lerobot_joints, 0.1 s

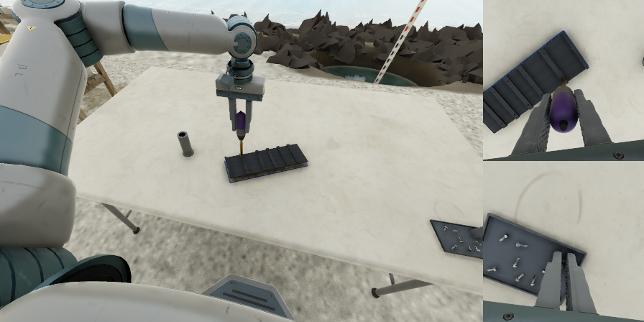R joints 73 83 -85 94 -93 78 -6, 484 -630 775, -1 0 -100, 30 -95 -1, 7. L joints 106 32 -102 102 102 -83 69, 595 136 936, 0 -1 -100, -1 100 -1, 33. Torso joints 617. Base. Head 14 50. Camera 129 17 1337, 62 16 -77, 24 -97 0
{"right_j1.pos": 73.0, "right_j2.pos": 82.8, "right_j3.pos": -85.4, "right_j4.pos": 93.6, "right_j5.pos": -92.9, "right_j6.pos": 77.9, "right_j7.pos": -6.4, "right_grip.pos": 6, "left_j1.pos": 105.6, "left_j2.pos": 31.9, "left_j3.pos": -102.3, "left_j4.pos": 102.3, "left_j5.pos": 102.4, "left_j6.pos": -82.9, "left_j7.pos": 69.0, "left_grip.pos": 26, "t1.pos": 616.7, "forward.pos": 0.0, "left.pos": 0.0, "turn_left.pos": 0.0, "pan.pos": 14.1, "tilt.pos": 50.0}

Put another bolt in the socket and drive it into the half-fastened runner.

{"right_j1.pos": 73.0, "right_j2.pos": 82.6, "right_j3.pos": -85.4, "right_j4.pos": 93.2, "right_j5.pos": -92.9, "right_j6.pos": 78.1, "right_j7.pos": -6.6, "right_grip.pos": 17, "left_j1.pos": 105.5, "left_j2.pos": 31.5, "left_j3.pos": -102.5, "left_j4.pos": 102.0, "left_j5.pos": 102.2, "left_j6.pos": -83.1, "left_j7.pos": 69.0, "left_grip.pos": 0, "t1.pos": 616.7, "forward.pos": 0.0, "left.pos": 0.0, "turn_left.pos": 0.0, "pan.pos": 13.9, "tilt.pos": 50.1}
